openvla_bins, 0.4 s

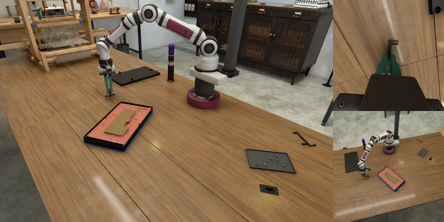R -312 -113 1168, -1 86 52, 95 -14 26, 7. Camera 538, 1 -86 -52

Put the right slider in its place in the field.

152 136 88 128 50 81 0
